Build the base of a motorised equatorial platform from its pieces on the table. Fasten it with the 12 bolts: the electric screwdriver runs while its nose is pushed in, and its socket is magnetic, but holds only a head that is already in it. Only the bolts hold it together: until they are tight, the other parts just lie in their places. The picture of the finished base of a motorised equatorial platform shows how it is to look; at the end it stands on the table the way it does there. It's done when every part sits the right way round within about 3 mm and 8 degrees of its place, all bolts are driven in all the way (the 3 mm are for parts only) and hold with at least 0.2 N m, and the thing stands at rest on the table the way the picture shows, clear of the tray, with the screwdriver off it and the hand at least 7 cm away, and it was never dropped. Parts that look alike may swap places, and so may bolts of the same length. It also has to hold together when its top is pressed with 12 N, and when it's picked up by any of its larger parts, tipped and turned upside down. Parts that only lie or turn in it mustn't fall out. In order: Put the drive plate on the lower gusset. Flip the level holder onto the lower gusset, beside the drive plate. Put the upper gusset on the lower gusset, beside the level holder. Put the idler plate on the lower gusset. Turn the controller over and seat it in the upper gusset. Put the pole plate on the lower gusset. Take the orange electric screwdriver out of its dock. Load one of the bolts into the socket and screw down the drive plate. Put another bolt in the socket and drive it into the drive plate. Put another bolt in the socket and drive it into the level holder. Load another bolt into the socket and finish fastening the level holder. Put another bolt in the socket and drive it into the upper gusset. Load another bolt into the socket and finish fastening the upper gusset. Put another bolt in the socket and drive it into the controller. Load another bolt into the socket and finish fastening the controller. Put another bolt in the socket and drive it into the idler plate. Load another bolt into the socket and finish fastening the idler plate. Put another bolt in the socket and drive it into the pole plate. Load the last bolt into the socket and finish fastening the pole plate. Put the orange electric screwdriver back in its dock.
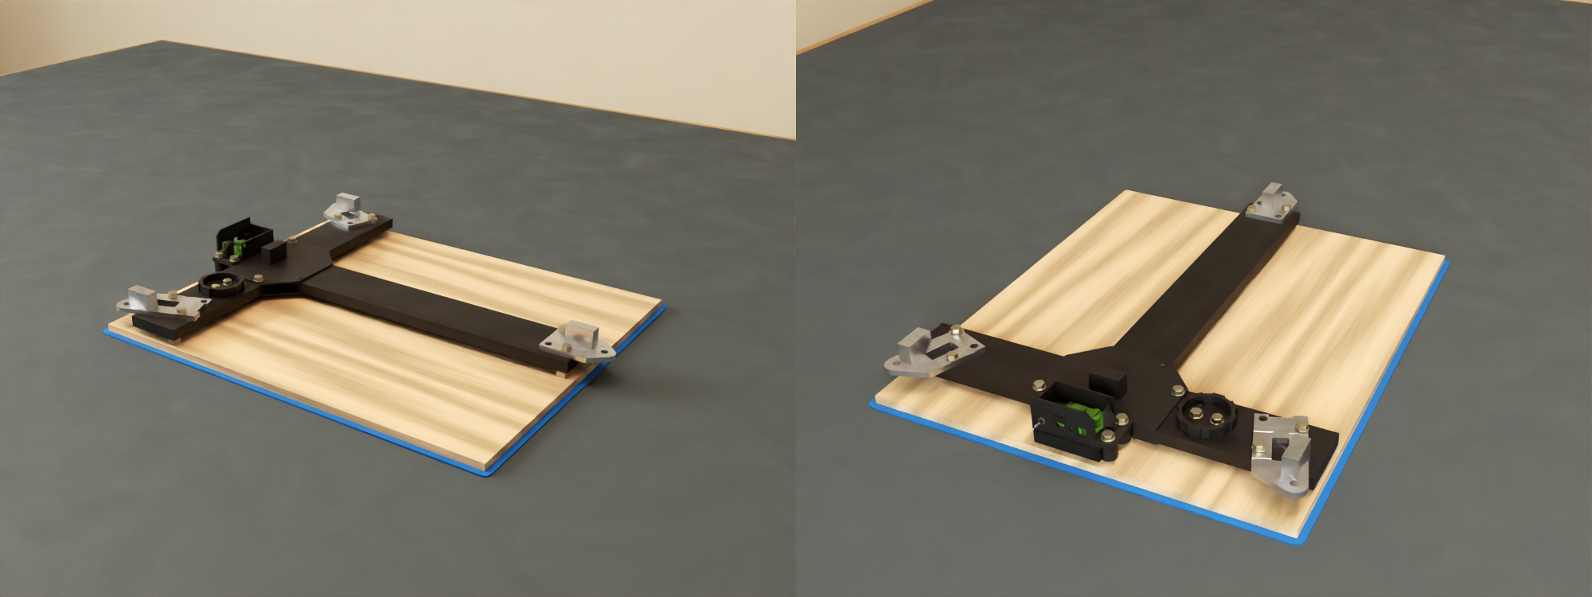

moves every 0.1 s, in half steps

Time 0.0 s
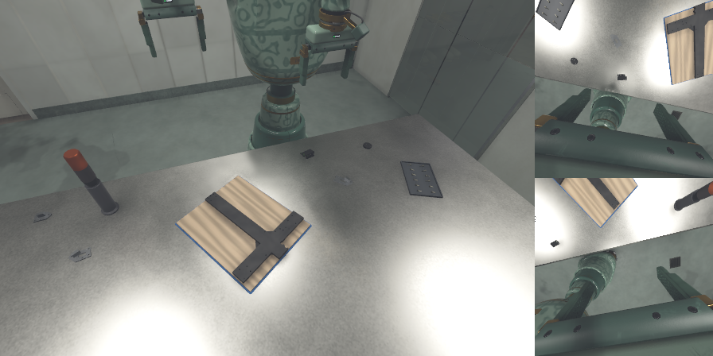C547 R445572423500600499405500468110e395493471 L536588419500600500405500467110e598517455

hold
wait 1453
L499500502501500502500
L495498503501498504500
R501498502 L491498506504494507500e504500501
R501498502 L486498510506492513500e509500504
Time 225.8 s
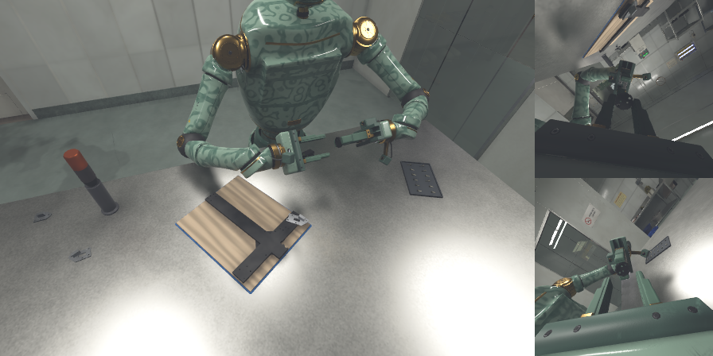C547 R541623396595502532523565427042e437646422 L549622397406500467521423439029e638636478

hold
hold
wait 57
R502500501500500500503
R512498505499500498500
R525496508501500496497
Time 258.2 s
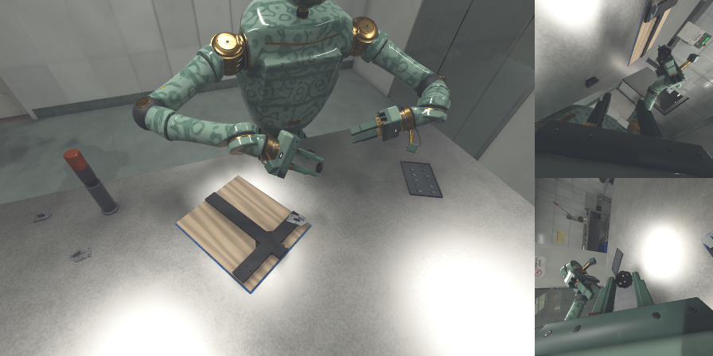C547 R534628378590543493458581459029e418607410 L562626410410544499459416464044e645620473

R468522451530544544500 L524514529477536452500
R469522453530544544500 L524512529477536454500
R467522453530544542500 L524512529479536454500
R465526455530544544500 L526512526479536452500
R466526459530542544500 L528510526477538452500
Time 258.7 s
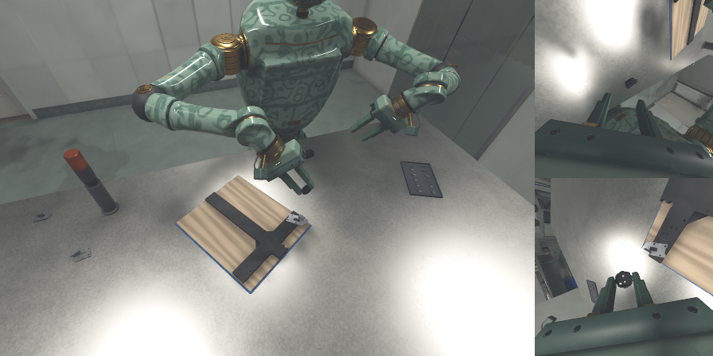C547 R525635364559578479421562506029e425596403 L568631418441580512420440501044e645607467

R469526463530542544500 L528508526477538454500
R467526463530542544500 L527508522479536454500
R465526464530542544500 L526506520479534454500
R466528466530542542500 L526506518480534456500
R472534472529536538500 L523504517481532462500
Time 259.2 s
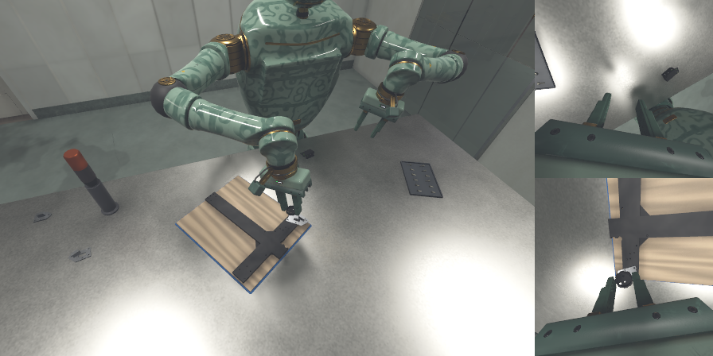C547 R516643352516598489417519553029e444587395 L576634424484599506410483540044e643596462

R480540480522526527500 L518502514486524471500
R489542490513518517500 L510500508491514482500
R495540497506508509500 L503498503
R500530500503502503500 L501498502499502498500
hold
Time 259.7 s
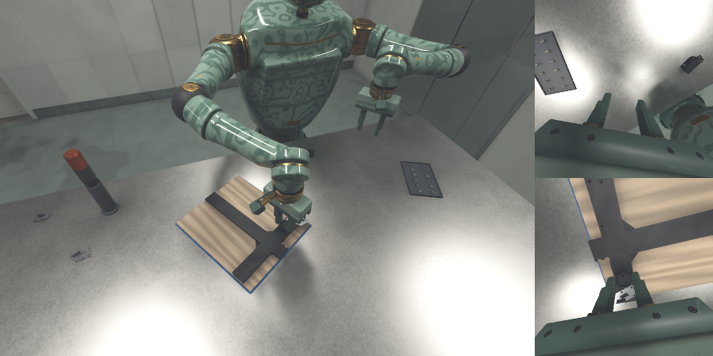C547 R512653348499600500424499566029e455589392 L578634426500600499415500552044e642592460

hold
hold
R501500502 L499500502
hold
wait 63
R498500501
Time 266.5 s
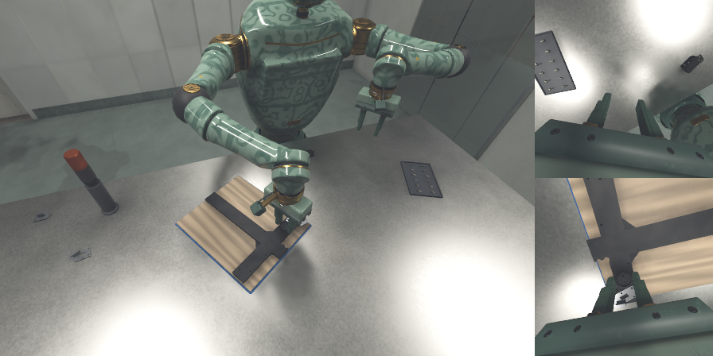C547 R513654349499600500424499565029e455589392 L578635426500600499415500552044e642592460

R498506501
R498510501498500501500
R501508502
R501504502
R501504502
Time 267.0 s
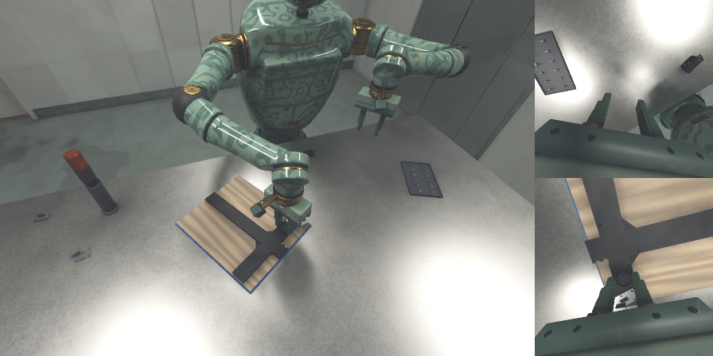C547 R512656348499600499424500565029e455590392 L578635426500600499415500552044e642592460

R500504500
hold
hold
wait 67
R499502502500500500514
R499500502500500500509
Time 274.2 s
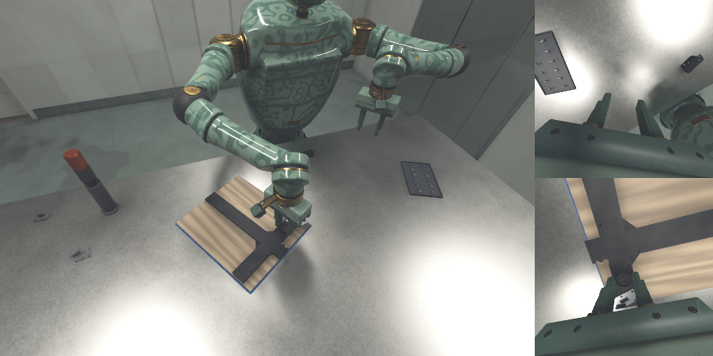C547 R512656348499600499424500565031e455590392 L578634426500600499415500552044e642592460

hold
R500498500
hold
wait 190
R501492502
R499482502
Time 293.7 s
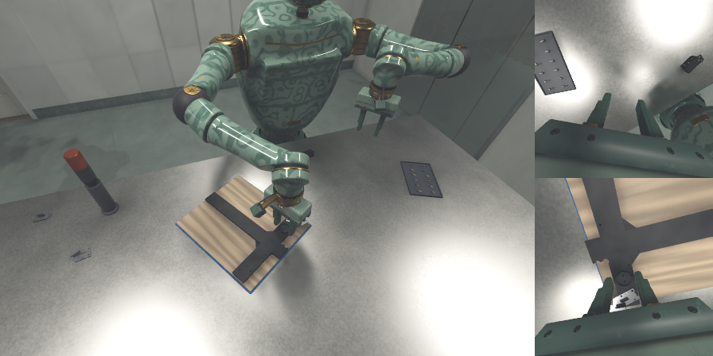C547 R513655348499600499424500565038e455590392 L578635426500600499415500552044e642592460

R499464502
R500444500
R500430500
R501422502
R500420500
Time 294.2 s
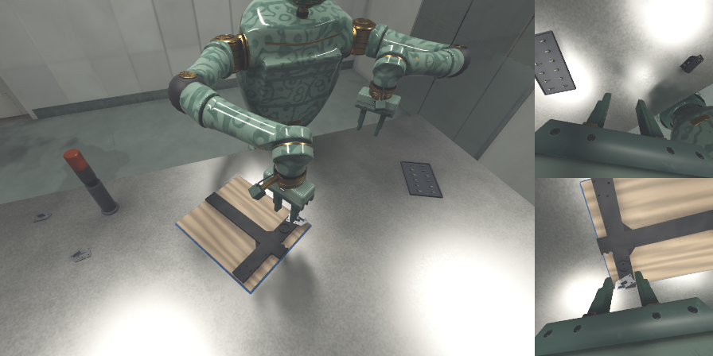C547 R512638348499600499424500565038e454582393 L578635426500600499415500552044e642592460

R500426500
R501442502
R501460502
R501478502
hold
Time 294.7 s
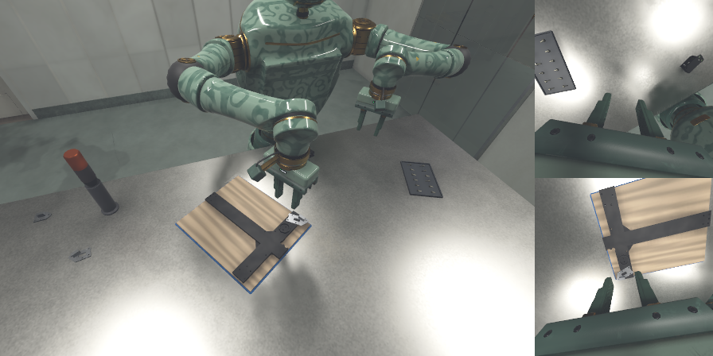C547 R513626348499600499424500565038e455575394 L578635426500600499415500552044e642592460

R499498502
hold
hold
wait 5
B500493504
B499479512
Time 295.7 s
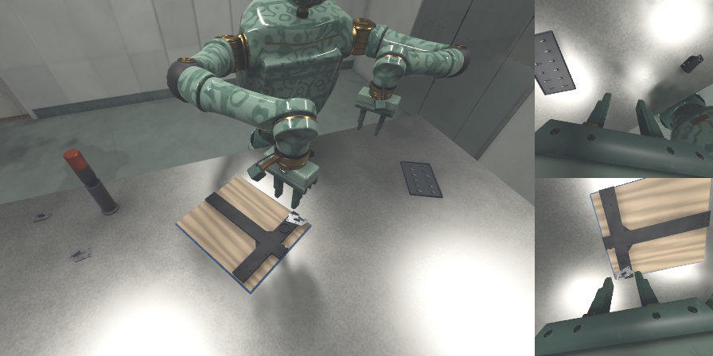C547 R513626348499600499424500565038e454575393 L578635426500600499414500552044e641592461

B498465520
B498457524
R498498501 B498456526
B498461523
B499471517
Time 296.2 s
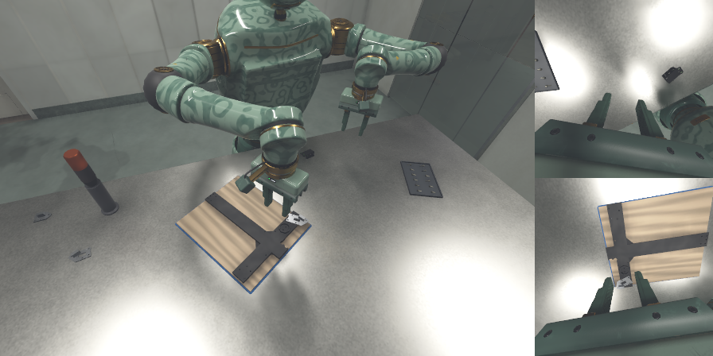C547 R506626342499600499419500558038e445575382 L565635425500600499410500544044e625592465

L501498502 B500485509
B499489506
B497482510
B495469518
B493460523
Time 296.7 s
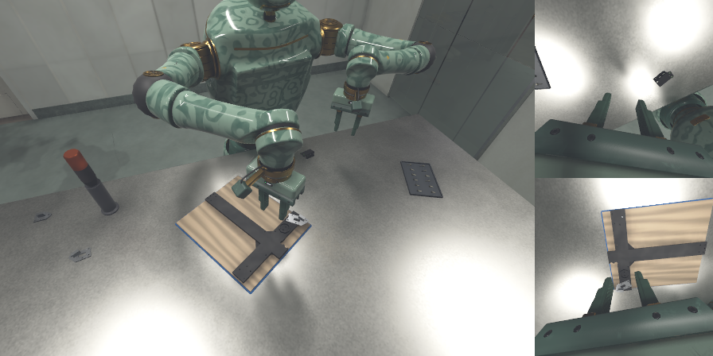C547 R504626340499600499416500554038e440575377 L558634426500600499408500540044e616592468

B493458525
B494461524
B496470519
B498483510
B498491505
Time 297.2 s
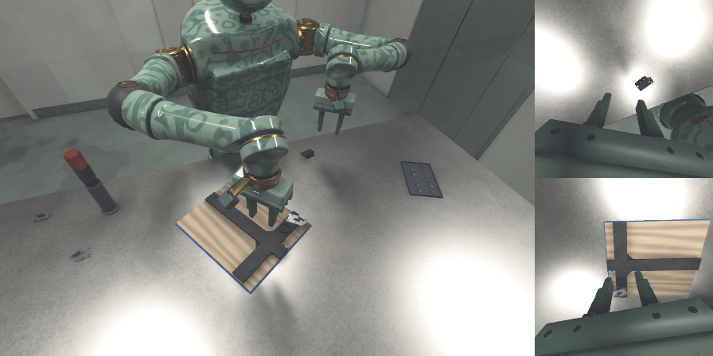C547 R498626335499600499412500548038e433575368 L547634425500600499406500533044e602592472

B495485509
B492473516
B490463522
B489459525
B490461525
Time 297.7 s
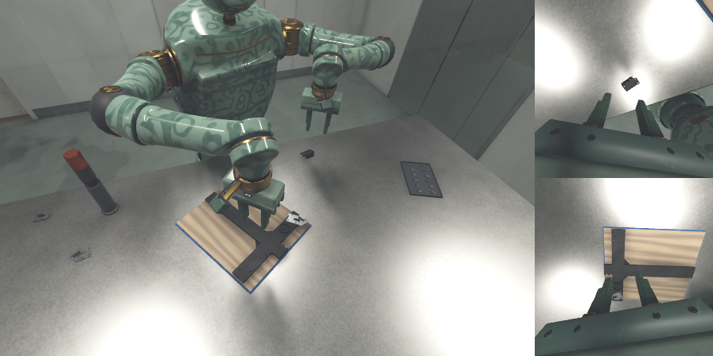C547 R494626334499600499409500542038e426575362 L536634426500600499404500527044e588592477

B492468520
B494479512
B497490505
B496489507
B492479513
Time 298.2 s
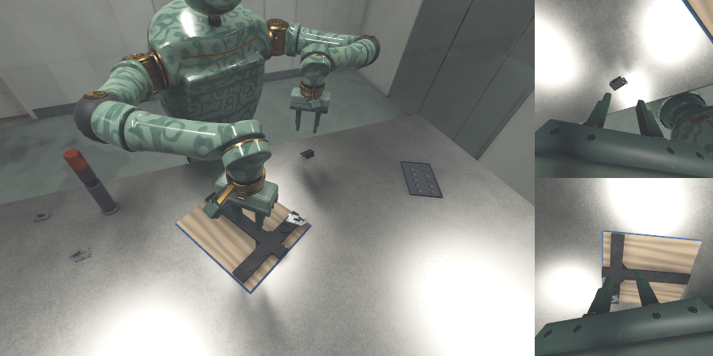C547 R492626332499600499407499538038e422575357 L529635427500600499402500522044e578592480

B488469520
B486462524
B485461525
B487466522
B490474516
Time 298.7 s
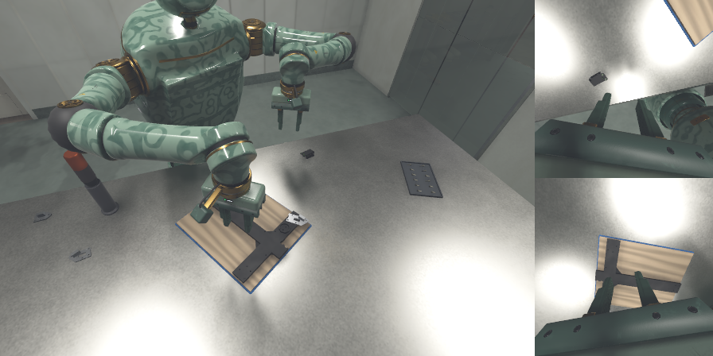C547 R485626331499600499405500530038e414575350 L514634428500600499401500514044e560592485

B495486509
hold
hold
hold
hold
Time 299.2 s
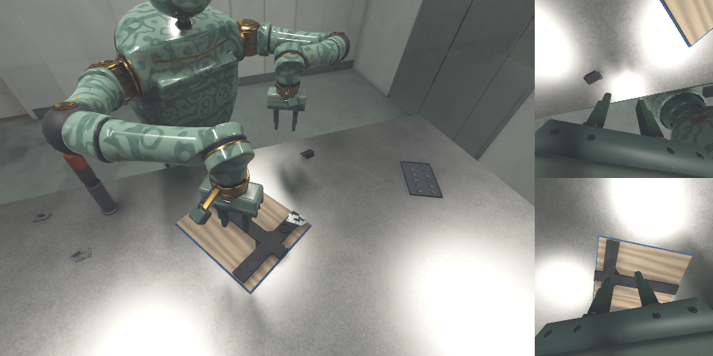C547 R484626331499600499404500528038e413575348 L512634429500600499401500512044e556592486

hold
hold
hold
hold
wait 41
R498498501
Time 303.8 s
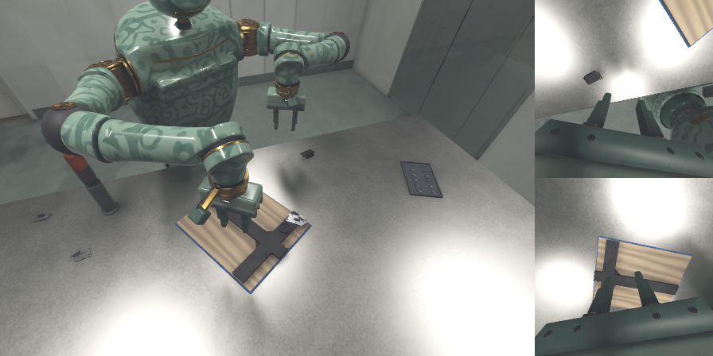C547 R484626331499600499404500528038e413575348 L512634428500600499401500512044e556592486

R484498500
R466498497500500500503
R440502493498498501500
R417504493499498502496
R405504492501498502500
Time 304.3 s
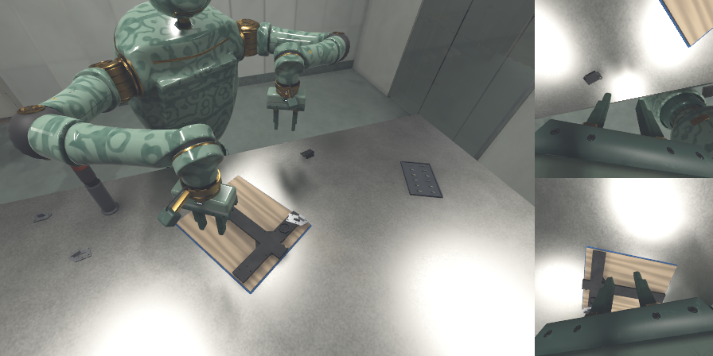C547 R469627329499600498404499527034e401575346 L512634428500600499401500512044e556592486

R400506492501496502500
R400506492499496504500
R400504492499498504495
R400504492499498502500
R400504490
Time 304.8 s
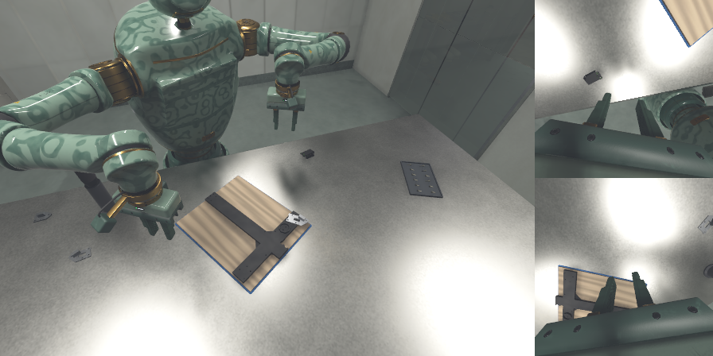C547 R442629327498600496403498524029e375578347 L512634428500600499401500512044e556592486

R398504490501498504500
R397504495499496504497
R397504495499496504507
R401504493
R402510491499498504500
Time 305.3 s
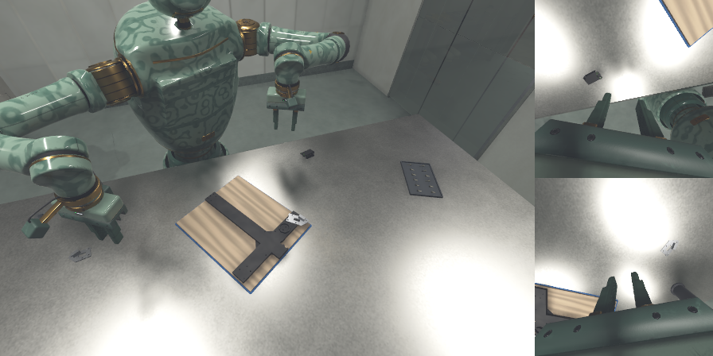C547 R415630325496600496402497522026e352585355 L512634428500600499401500512044e556592486

R402514491
R400514490499498502500
R400514490499496502503
R400516490499496504500
R400518490499498504495
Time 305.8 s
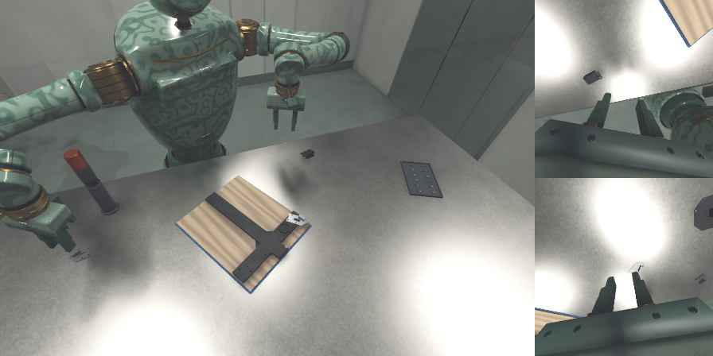C547 R387635322493600494402495519028e336593368 L512634428500600499401500512044e556592486

R402520491e461530548
R405522492499498502500
R405522492499496504500
R403520493e475530544
R403520493499498502500
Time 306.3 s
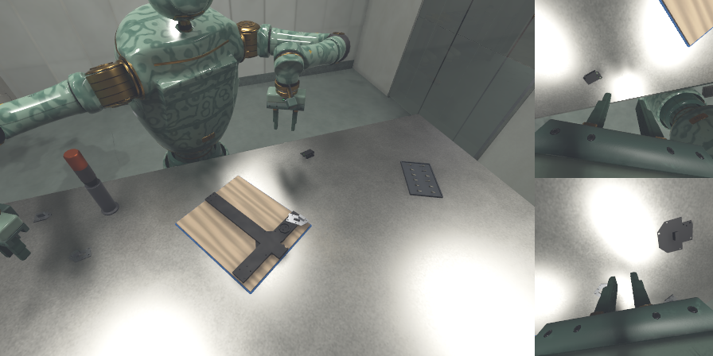C547 R360641320492599494402493517024e326601381 L512635429500600499401500512044e557592486

R405520492497498503500e483534538
R405520494497498503500 Le495496503
R403522493499498502500e493532529
R409526493499496502500
R425534491
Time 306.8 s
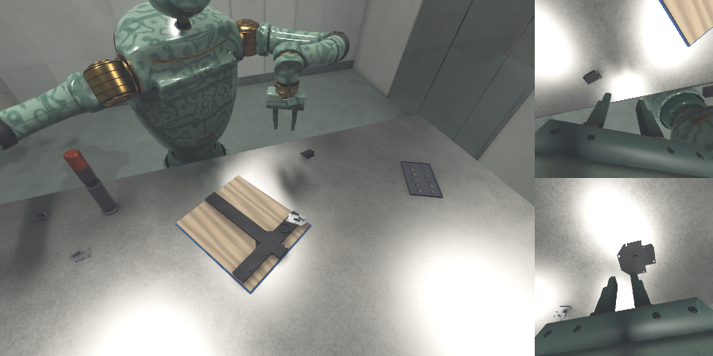C547 R335648318491599492401492514024e323610390 L512634429500600499401500512044e556592486

R454534492e504528507
R478532496499500502500
R493520498
hold
hold
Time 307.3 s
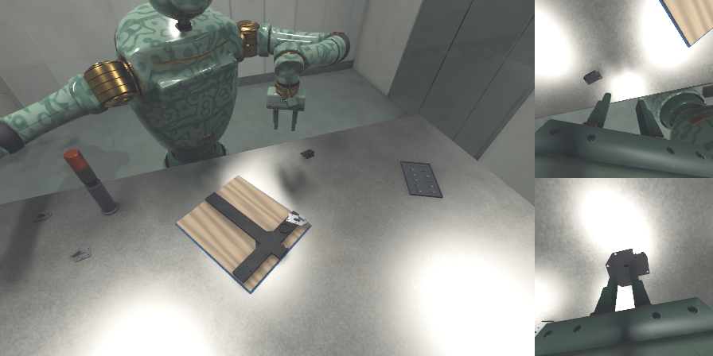C547 R330654317490599492401491514024e324614391 L512634429500600499401500512044e556592486

hold
hold
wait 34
R496502499500500500495
R489506497
R486510493
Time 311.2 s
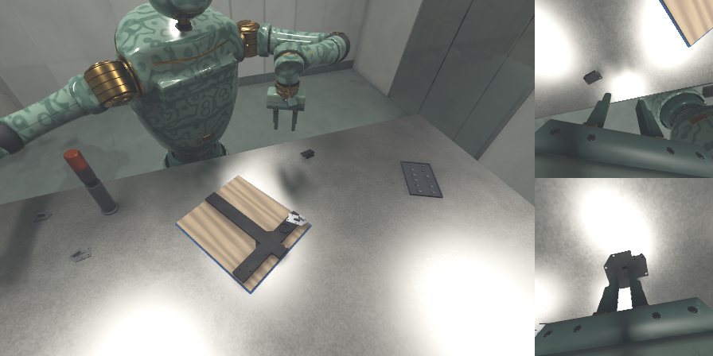C547 R329655316490599492401491514019e324614391 L512634428500600499401500512044e556592486

R488514493
R491516496500498500497
R495516497500500500507
R498512499e506512500
hold
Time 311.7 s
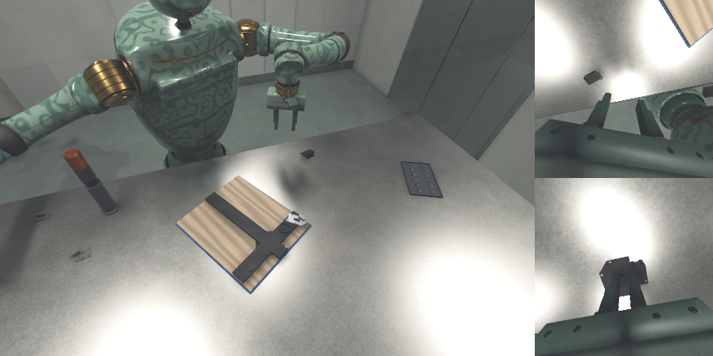C547 R327659315490599492401491514016e325616390 L512634428500600499401500512044e556592486

hold
hold
R500500500500500500484
hold
hold
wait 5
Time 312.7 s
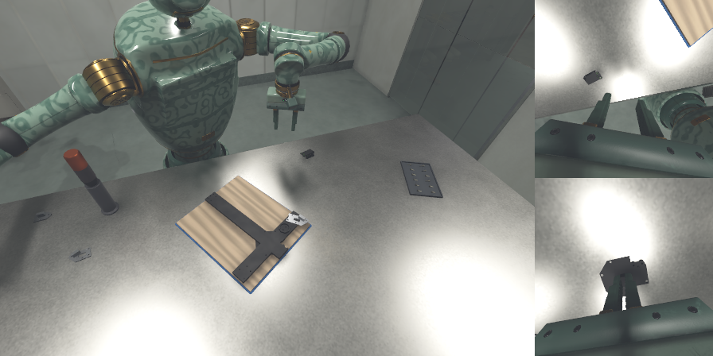C547 R327659315490599492401491514007e325616390 L512634429500600499401500512044e556592486

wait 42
R500498500
R500486500
R501468502
R506450500500498500500
R514440498500494500500e497476488
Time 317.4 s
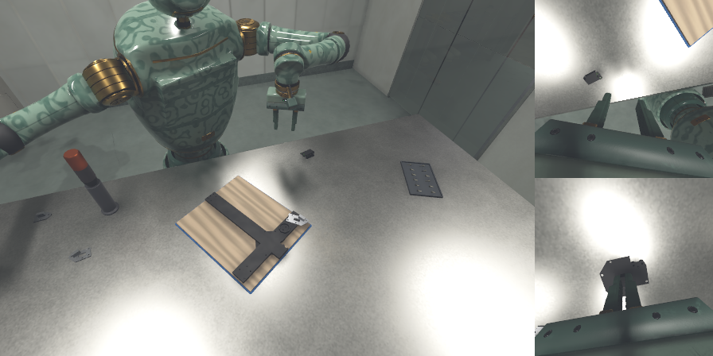C547 R328653315490599492401491513007e324613390 L512634428500600499401500512044e556592486

R538448504502484499500
R565466510504472501500
R582478513504466501500e501486489
R591486515504462501500
R595490514506460500500
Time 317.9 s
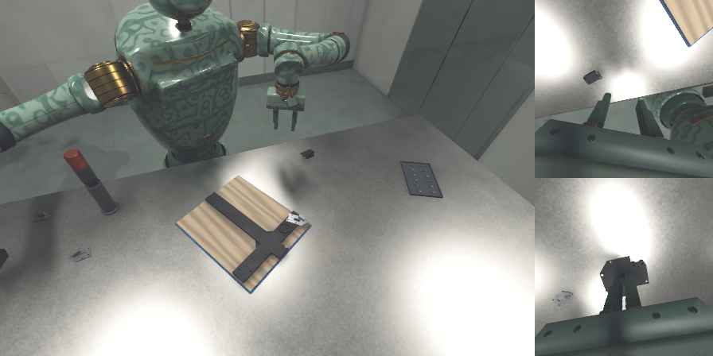C547 R346644317490599492401489487007e324608387 L512634429500600499401500512044e557592486

R595490516506458498500e512484474
R595492516506458498500
R595492516504460499500
R599496513504460501500e523480461
R600494510504458501500
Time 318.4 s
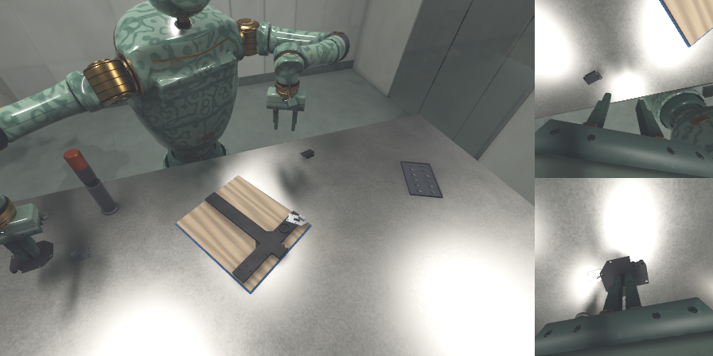C547 R372642321492599493414490450007e329603378 L512634428500600499401500512044e556592486

R599490513504458499500
R597490513506460498500
R597488513504460499500
R597486515504458499500
R597488515504458499500
